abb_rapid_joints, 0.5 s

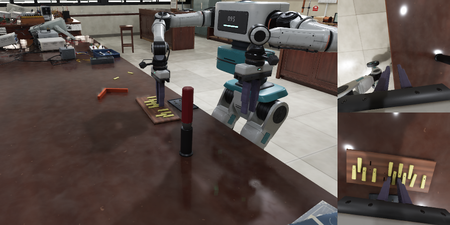R joints 89 15 -107 79 -88 73 72, 498 -54 23, 0 0 -100, -14 -99 0, 23. L joints 63 81 -61 121 -92 94 -51, 359 369 120, 0 0 -100, 100 0 0, 27. Torso joints 315. Base. Camera 1022 988 489, -44 -80 -40, -88 48 0
T_ROB_R: MoveAbsJ [89.0,15.2,-106.9,79.4,-87.5,73.1,71.7], vmax, fine, tool0;
T_ROB_R: g_MoveTo 22.7;
T_ROB_L: MoveAbsJ [63.3,80.9,-61.5,121.4,-92.2,93.7,-50.5], vmax, fine, tool0;
T_ROB_L: g_MoveTo 26.9;
Set_torso [315.3];
Set_base [0.0,0.0,0.0];

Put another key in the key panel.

T_ROB_R: MoveAbsJ [90.3,15.6,-106.1,80.0,-86.7,74.4,71.6], vmax, fine, tool0;
